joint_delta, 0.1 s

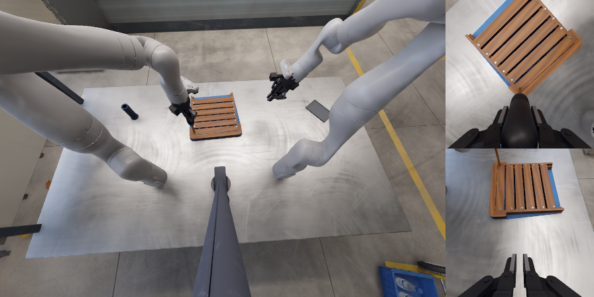R joints -17 17 -4 117 -28 56 121, 402 -283 192, 0 43 -90, 100 0 0, 10. L joints 41 5 2 122 0 48 2, 303 135 205, 6 -4 -100, -65 -76 -1, 36. Camera -104 -3 800, 36 -2 -93, -6 -100 0

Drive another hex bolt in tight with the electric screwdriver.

R500500500500500500500499 L499499500502500499502488
